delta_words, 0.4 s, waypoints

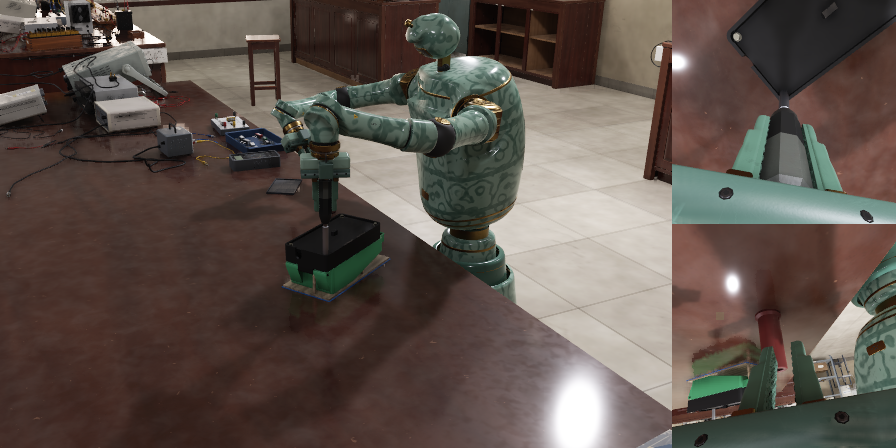R -81 725 2300, 45 72 -53, 77 0 64, 16. L -29 604 1610, -1 100 0, 100 1 8, 29. Base. Camera 843, 0 37 93, 100 1 0

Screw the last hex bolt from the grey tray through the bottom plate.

R near 1 tipaway 0 L down 7 tipaway 0 close 10
